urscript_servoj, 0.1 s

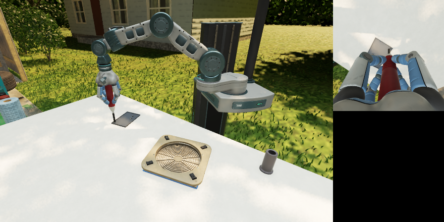R joints 74 28 47 68 3 65 33, -6 -635 143, -2 2 -100, -74 -67 0, 27, tips 0 -21 156, 24 0 156, 0 26 156, -23 0 157. Torso joints 593. Base. Camera 879 -498 523, -87 15 -47, 17 98 0
servoj([1.2890, 0.4940, 0.8286, 1.1848, 0.0491, 1.1368, 0.5739])
rq_move(211)
set_thumb([0.000, -0.021, 0.156])
set_index([0.024, 0.000, 0.156])
set_middle([0.000, 0.026, 0.156])
set_ring([-0.023, 0.000, 0.157])
set_torso([0.593])
set_base([0.000, 0.000, 0.0000])

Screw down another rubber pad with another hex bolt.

servoj([1.2842, 0.5002, 0.8352, 1.1724, 0.0487, 1.1444, 0.6424])
rq_move(235)
set_thumb([0.001, 0.001, 0.143])
set_index([-0.016, 0.001, 0.128])
set_middle([0.003, -0.012, 0.131])
set_ring([0.014, 0.001, 0.133])
set_base([0.000, 0.000, -0.0001])
